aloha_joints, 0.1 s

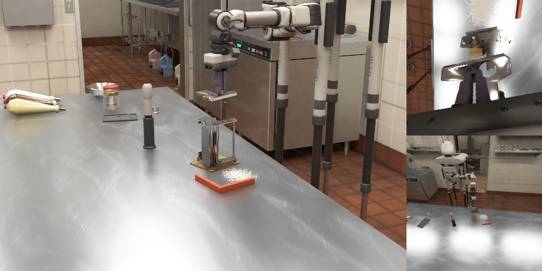R joints -84 103 92 79 77 90 72, 668 409 248, 0 -1 -100, 92 39 0, 7. Torso joints 665. Base. Camera 1357 2042 648, -34 -89 -30, -93 36 -1
[-1.466, 1.790, 1.611, 1.386, 1.339, 1.573, 1.250, 0.06, 0.665, 0.000, 0.000, 0.000]

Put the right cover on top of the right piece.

[-1.409, 1.768, 1.634, 1.188, 1.365, 1.589, 1.425, 0.00, 0.665, 0.000, 0.000, 0.000]
